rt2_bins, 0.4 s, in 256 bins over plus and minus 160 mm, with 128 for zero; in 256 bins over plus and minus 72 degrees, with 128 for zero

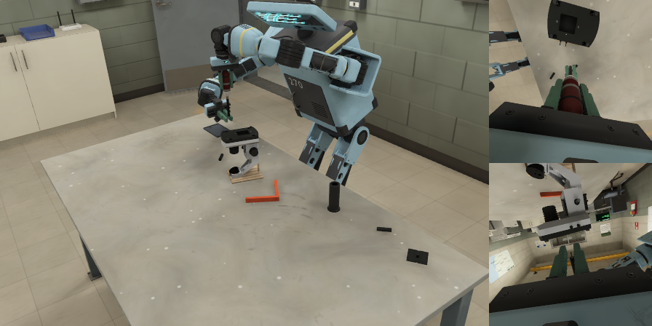R 477 -68 219, 3 98 -18, -100 3 0, 14. L 478 -55 374, 0 -1 -100, 94 -35 0, 31. Base. Camera 1374 1518 983, -46 -75 -48, -83 55 -6

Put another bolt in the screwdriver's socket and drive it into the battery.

0 127 114 127 125 126 129 223 130 129 133 128 128 124 206 128 128 128
